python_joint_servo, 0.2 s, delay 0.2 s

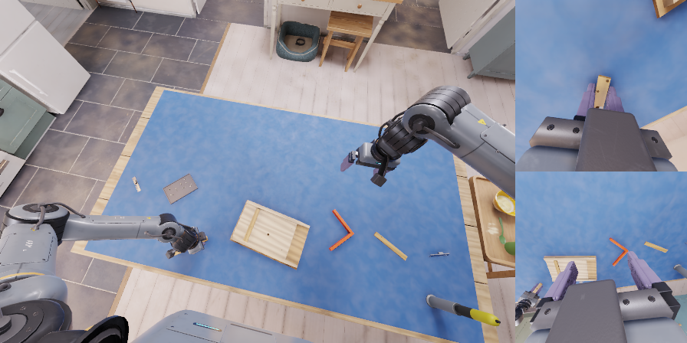R joints 91 44 -97 94 -84 0 140, 512 -264 350, 0 -1 -100, 0 -100 1, 94. L joints 32 55 -101 105 -31 -42 65, 186 266 14, 0 0 -100, -80 -60 0, 24. Torso joints 745. Base. Camera 215 12 933, 35 8 -93, 21 -98 0
right.servo_j([1.589, 0.761, -1.695, 1.632, -1.459, 0.006, 2.442])
right.gripper.move(0.094)
left.servo_j([0.562, 0.966, -1.771, 1.838, -0.545, -0.737, 1.143])
left.gripper.move(0.024)
torso.move(0.745)
base.move(0.000, 0.000, 0.000)

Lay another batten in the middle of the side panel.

right.servo_j([1.584, 0.767, -1.693, 1.644, -1.446, 0.003, 2.430])
left.servo_j([0.563, 0.969, -1.770, 1.845, -0.549, -0.739, 1.145])
left.gripper.move(0.000)
